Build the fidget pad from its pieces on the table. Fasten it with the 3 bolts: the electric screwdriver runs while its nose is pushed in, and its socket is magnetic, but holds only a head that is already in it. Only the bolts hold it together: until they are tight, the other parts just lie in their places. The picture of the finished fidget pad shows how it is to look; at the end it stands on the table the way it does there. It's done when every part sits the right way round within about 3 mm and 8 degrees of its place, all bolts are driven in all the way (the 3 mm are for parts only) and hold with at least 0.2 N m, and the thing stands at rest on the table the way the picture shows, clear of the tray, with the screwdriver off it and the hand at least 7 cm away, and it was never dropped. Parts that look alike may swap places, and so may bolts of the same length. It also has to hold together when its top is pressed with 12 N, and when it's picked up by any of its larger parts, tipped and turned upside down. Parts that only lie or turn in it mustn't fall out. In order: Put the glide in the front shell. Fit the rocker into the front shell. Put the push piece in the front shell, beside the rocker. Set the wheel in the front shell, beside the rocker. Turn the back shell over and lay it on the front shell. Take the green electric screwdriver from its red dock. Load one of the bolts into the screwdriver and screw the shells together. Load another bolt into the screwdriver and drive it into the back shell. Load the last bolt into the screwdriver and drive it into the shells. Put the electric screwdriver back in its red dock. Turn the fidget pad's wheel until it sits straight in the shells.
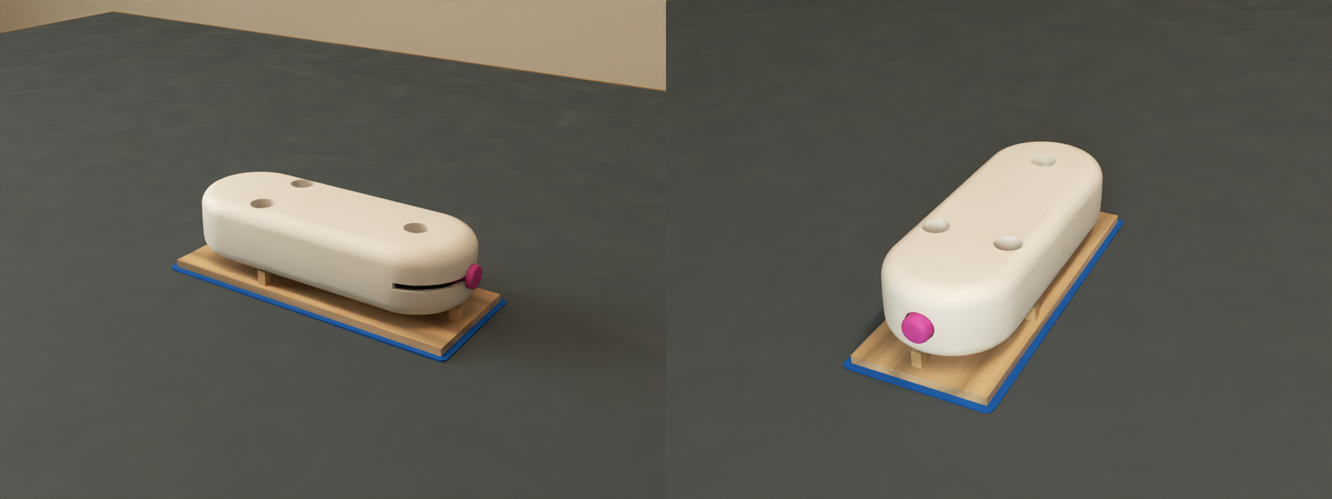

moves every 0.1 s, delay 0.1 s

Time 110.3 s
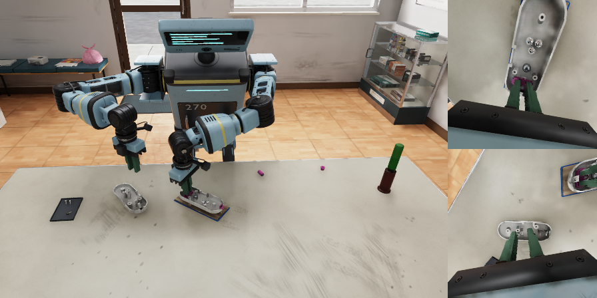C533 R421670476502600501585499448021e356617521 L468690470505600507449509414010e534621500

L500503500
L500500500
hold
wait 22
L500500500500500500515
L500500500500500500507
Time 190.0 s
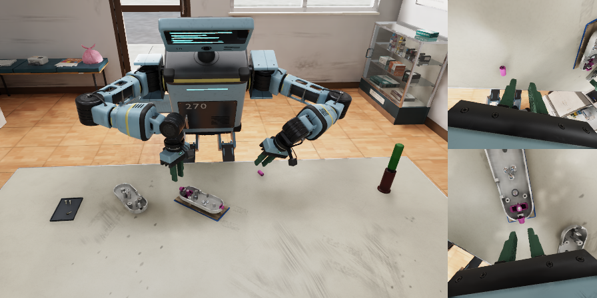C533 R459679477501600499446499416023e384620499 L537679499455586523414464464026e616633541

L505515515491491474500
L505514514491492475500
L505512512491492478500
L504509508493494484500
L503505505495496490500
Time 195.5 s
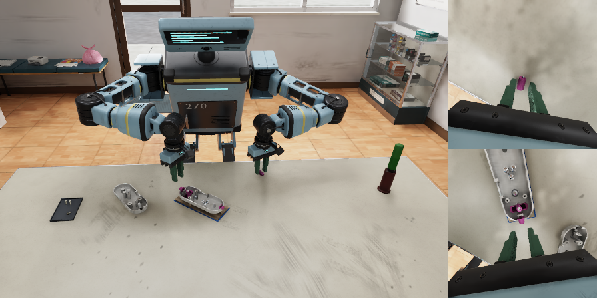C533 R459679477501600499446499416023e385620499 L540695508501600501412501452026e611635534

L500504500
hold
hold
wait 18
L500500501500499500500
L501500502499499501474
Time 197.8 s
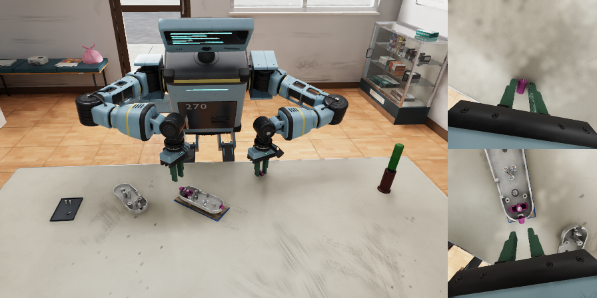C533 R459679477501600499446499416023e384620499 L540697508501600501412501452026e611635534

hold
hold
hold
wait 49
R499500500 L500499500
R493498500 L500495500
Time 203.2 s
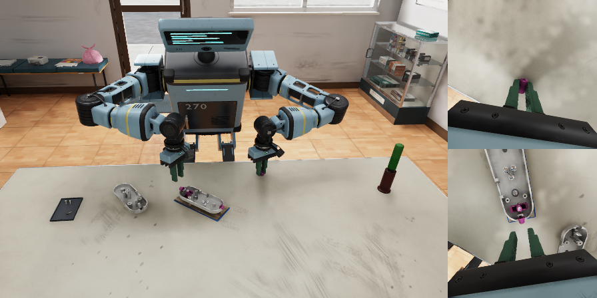C533 R459679477501600499446499416023e384620499 L540697508500600500413500451014e612635535

R483495500 L500489500
R470492500 L498483500500502500500
R460490500e467493519 L495481498500506500500
R454489499 L490484495500513500500
R453490498 L485489491501519500500
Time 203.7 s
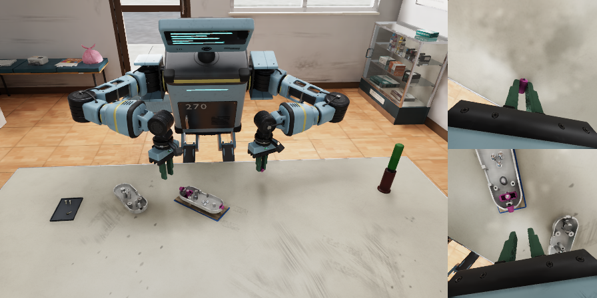C533 R445676477501600498446499416023e370618507 L539690507500600499410499457014e611632533

R452489498 L482493487500525500500
R452491498501502500500 L480497486500528500500e481496479
R455497499501506500500 L479498485500528500500
R457506500501510501540 L478498484500529500500
R463516501501513501540 L479498485500529500500
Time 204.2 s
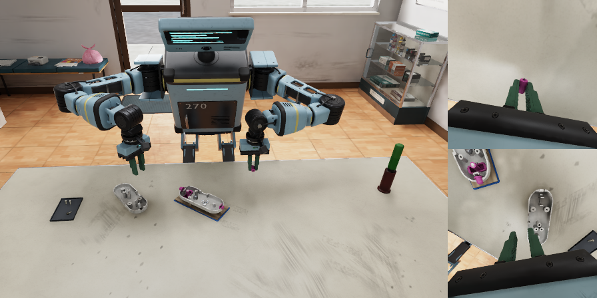C533 R422672476501600499443500418023e357617520 L530687501500600500400500498014e603631524

R469520501500515501540 L479497486499528500500
R477516501500513501540 L479497486499528500500
R485510501500508501534 L478497486500529500500e479495483
R493505500501504500500e497498504 L478497485500529500500
L478497486500528500500
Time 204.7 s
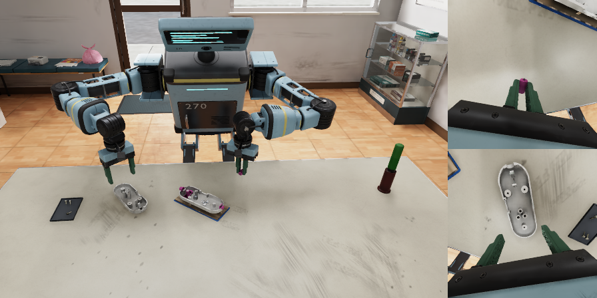C533 R407679477500600500426500432085e350620529 L518685494500600500413500550014e592630514

L478497486500529501500
L478497486500529501500
L479496485499528500500
L478496485499529500500
L478497485500529500500
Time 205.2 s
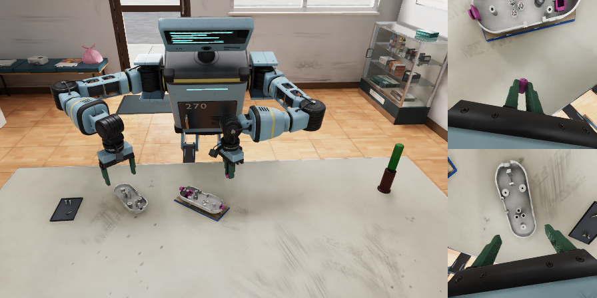C533 R407680476500600501426501433090e350620529 L506684486500600500451500587014e580628507

L479497485500529500500e477494490
L479497485499529501500
L479497486499529501500
R500499500 L478496486500529500500
L478497486500528500500
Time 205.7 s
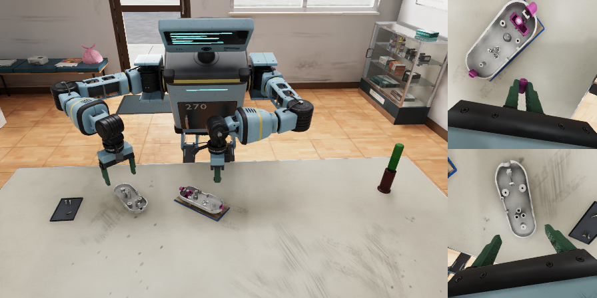C533 R407680476500600501426501433090e350620529 L495682478500600500502500600014e568627503

L479498487499527501500
L483499488499525501500
L487503491499520500500e484497498
L491508494500513500500
L496513497500507500500
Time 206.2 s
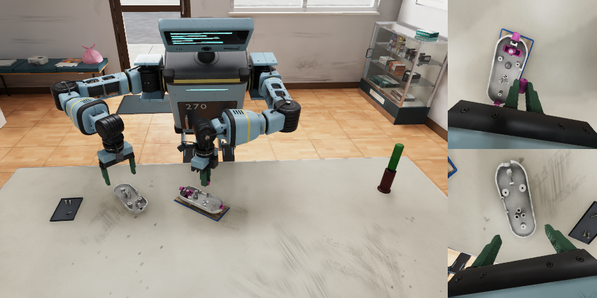C533 R407680477500600501426501433090e350619529 L484682472500600500548500588014e556626500

L499515499
L500511500
L500508500
hold
hold
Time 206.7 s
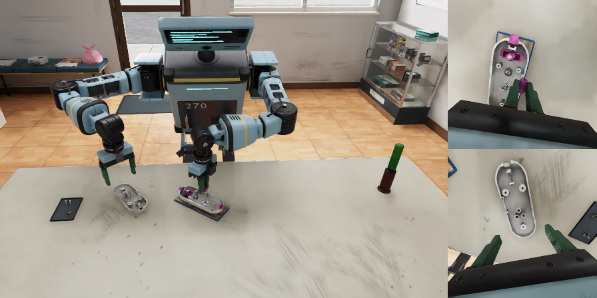C533 R407680476500600501426501433090e350619529 L483688471500600500553500585014e555628500

hold
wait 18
L500501500
L500502500
L500504499500500501500
L500505499
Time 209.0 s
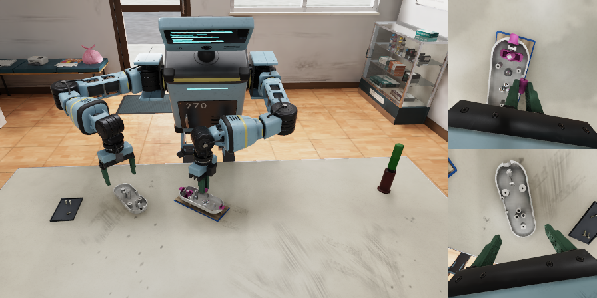C533 R407680477500600501426501433090e350619529 L483688471500600500553501585014e555629500

L501505499
L500505499
L500504499
L500503500
L500502500
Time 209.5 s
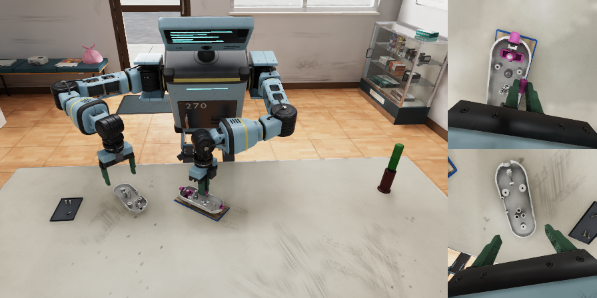C533 R407680477500600501426501433090e350619529 L483691470499600499553501585014e555630501

L500500500
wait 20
L500500500501500500514
L500500500501500500504
L500500500500500500500
hold
L500500500
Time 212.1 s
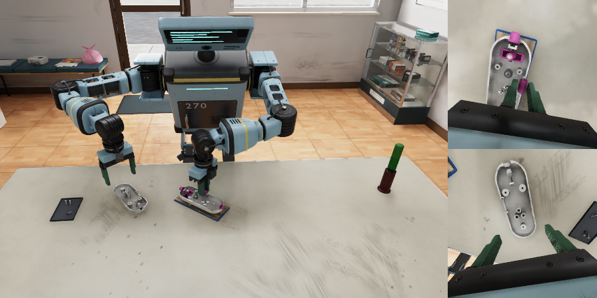C533 R407680476500600501426501433090e350619529 L483691470499600500553500585018e555630501

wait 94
L500500500500500500506
hold
hold
L500499501
L500497501
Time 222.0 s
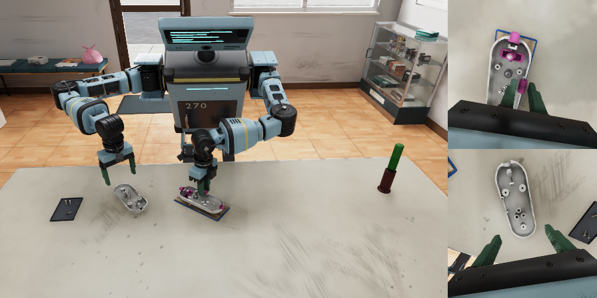C533 R407680477500600501426501433090e350619529 L483691470499600500553500585024e555630501

R500503500 L499492500
R500508500 L499487500
R499515500 L499482500
R499522499 L500479499
R500523499 L501481498
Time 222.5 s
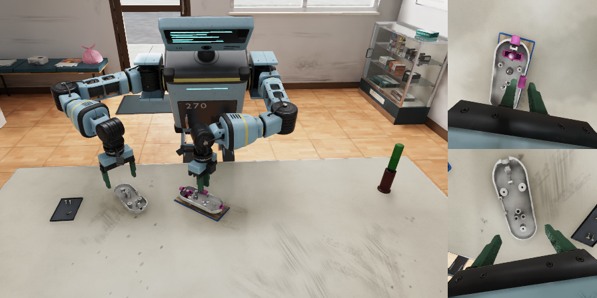C533 R406684476500600501426501433090e350620529 L483684470499600500553501585024e555628500

R500522500 L501487499
R499519500 L501494500
R499516501
R499511501
R500506500
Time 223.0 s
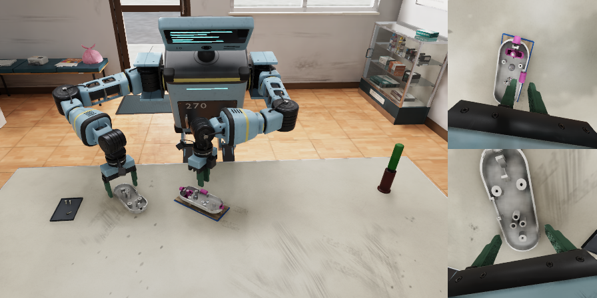C533 R406695477500600501426501433090e351624528 L483679470499600500553500585024e555625500

R501503500
hold
R500500500
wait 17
R500500500500500500460
R500500500500500500460
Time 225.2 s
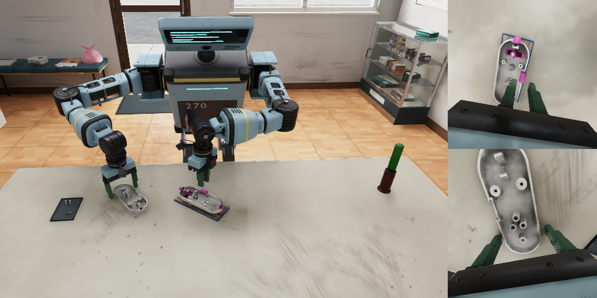C533 R406696477500600501426501433090e351625528 L483679470499600500553500585024e555625500

R500500500500500500460
R500500500500500500460
R500500500500500500490
R500500500500500500490
R500500500500500500490
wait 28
R500499500 L500499500500500501540
R500496500 L501498501500498504540
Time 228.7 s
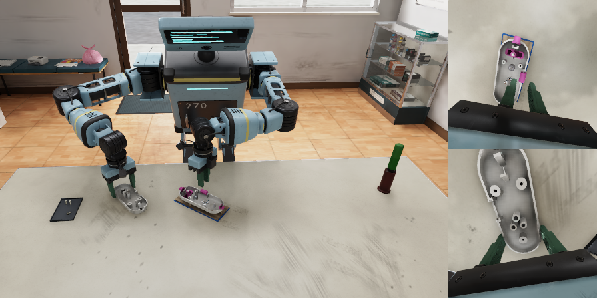C533 R406696477500600501426501433070e351625528 L483679470499600500553500585024e555625500

R501490499 L503496502500496509540
R501482499 L505493504500494516540
R504476499500498498500 L507491505500492521527
R511476500500496494500 L508489505501491523500e545514516
R520480501500494489500 L507487505502491524500
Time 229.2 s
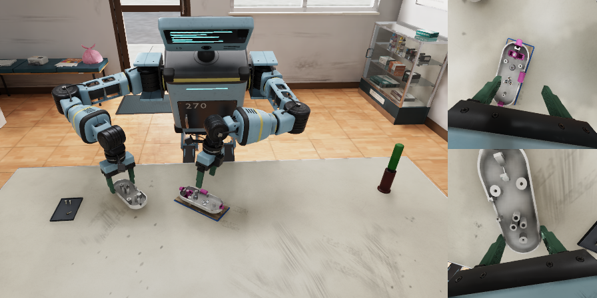C533 R407689476501600501426501432070e350623529 L485677471477597499544511589090e568629503

R530484502499491483500 L507486505503491525500
R537487503499488478500e498500503 L507487505504492525500
R540488502498487476500 L506486505504492526500
R541488500497488475500 L506485506505492526500
R541489499496488475500 L508484507506493525500
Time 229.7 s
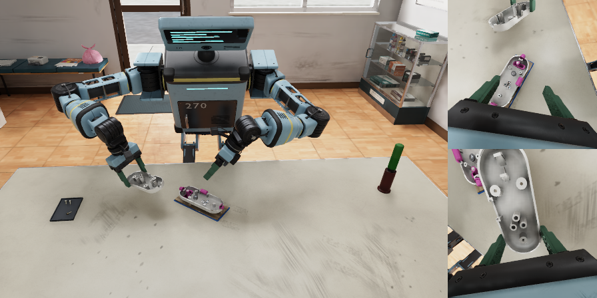C533 R423680477532595502443521420070e350622530 L489669474437577497521521595089e589640515

R541488499494488475500 L509484507506494526500e525521529
R541487500493489475500 L510483506506495526500
R541487501493490475500 L511483505507496526500
R540488502492491475500e505515497 L510483505507496525500
R539488503491492474500 L510484505508497525500
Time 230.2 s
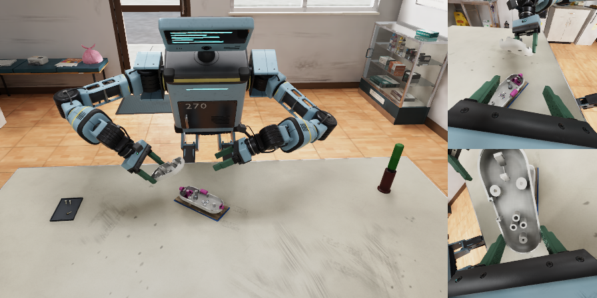C533 R445674477570571504474530408070e351629529 L494660477409541495502515599089e601652530

R540486503490492474500 L510485505508498524500
R540485502490493475500 L509488504506499521500
R540484501489495475500 L507490503504499516500
R538484501489496475500 L504494502503500509500
R535484501489497476500 L501497502502500504500
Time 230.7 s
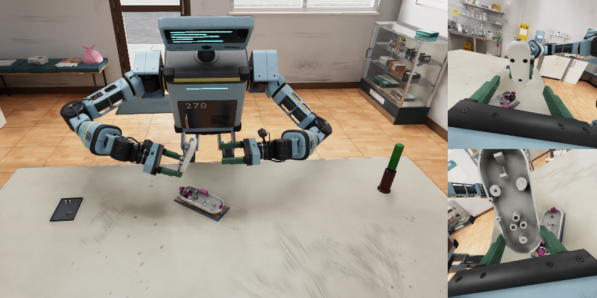C533 R467666478594533505499519402070e356642526 L499653480400504494494501600089e601665542

R533486501490498479500
R532489502493499484500e523529494
R531492502495500490500
R527496502498500495500
R522498502
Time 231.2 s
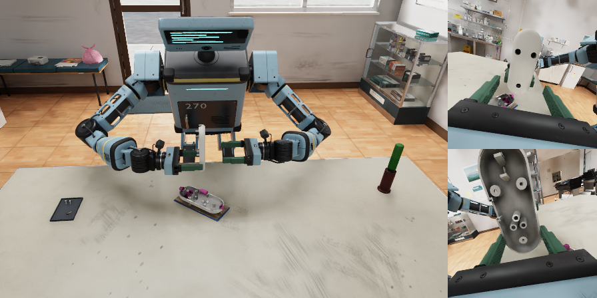C533 R485659479600502506506502400070e368659523 L500652480400500494494499600089e601666543

R515500502
R508501501
R503501501
hold
hold
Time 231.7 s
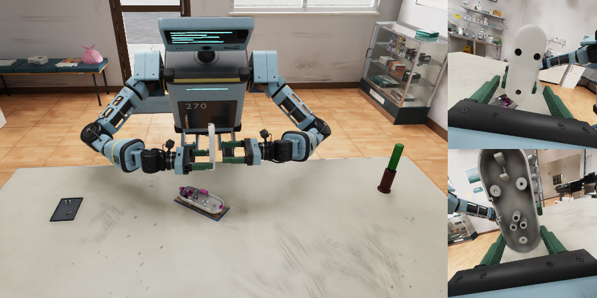C533 R492659479600500506506502400070e373661520 L500652480400500494494499600089e601666543

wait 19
L499500499
L496499499
L491498499
L487498499e494499493
L486498499500501501500
L486498499
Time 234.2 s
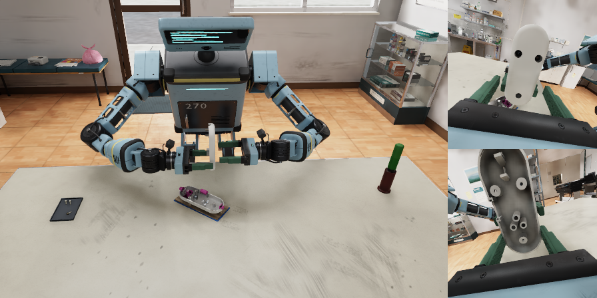C533 R492659479600500506506502400070e373661520 L496652480400500494494499600089e599666541

L487499499
L489499498
L492500499
L495501500
L497501500
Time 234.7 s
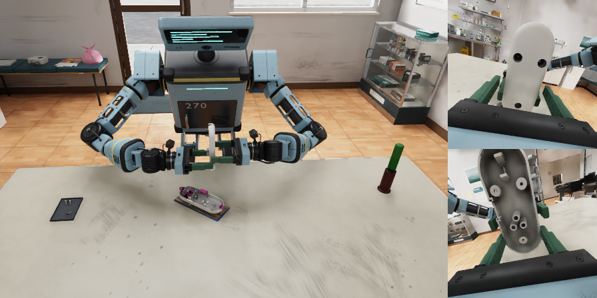C533 R492659479600500506506502400070e373661520 L490651479400499495495499600089e595667538

hold
hold
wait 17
L500500500500500500460
L500500500500500500460
L500500500500500500460
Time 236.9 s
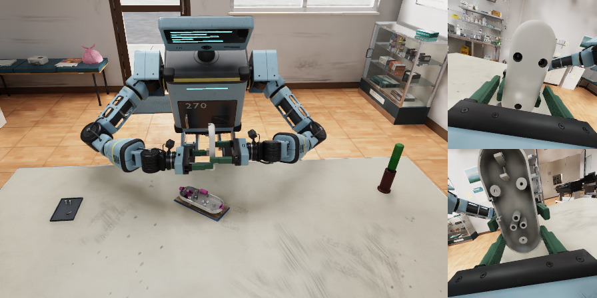C533 R492659479600500506506502400070e373661520 L489651479400499495495499600084e595668537

L500500500500500500460
L500500500500500500490
L500500500500500500490
L500500500500500500490
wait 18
R500500500499500500517
hold
hold
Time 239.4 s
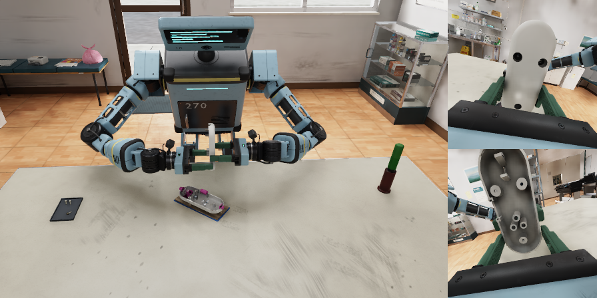C533 R492659479600500506506501400087e373661520 L489651479400499495495499600070e595668537

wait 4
R499501500
R497501500
R492500499
R486500499
R479499499
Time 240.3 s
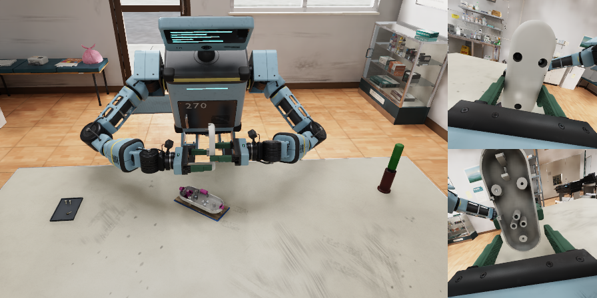C533 R490659479600500506506501400087e372661521 L489651479400499495495499600070e595668537

R474499499 L499501499500500498500
R472500498 L498504497498500493500e506486491
R471500497 L497508495496501487500
R471500498 L496512492494501481500
R469500499e484491513 L495514490492502476500
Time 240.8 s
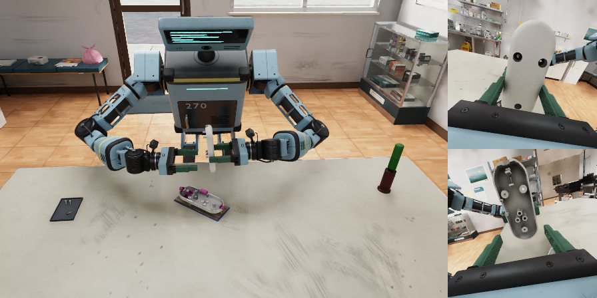C533 R477659478600500506506501400087e364659527 L488653478401509495496503600070e597663534

R467500498 L496516489492503474500
R464500497 L496516489492504474500
R459502498 L497517489492505473500
R455504500 L498517489493505473500
R454504500 L498516489494506474500
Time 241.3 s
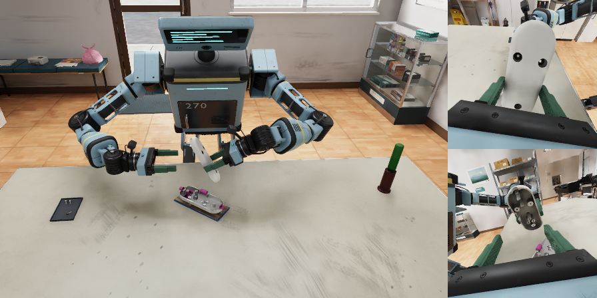C533 R458660477600500505505501400087e355655536 L486662472415552497507518598070e593646520

R453503499 L498515488494507474500e474470474
R455502498e487486513 L499514488494508473500
R459502498 L500513489495508473500
R470501499 L500512489497508474500
R481501500 L499512489498509474500
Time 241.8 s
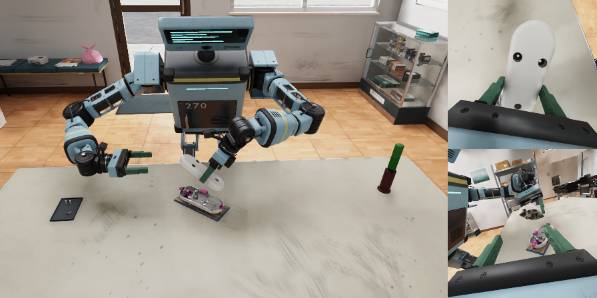C533 R433661477600500505505501400087e348648544 L485670466449586498529520594070e579631507

R491500500 L499512489498510474500
L499512490498510476500
L499512492499508480500
L499513494500505485500
L499514496500503491500
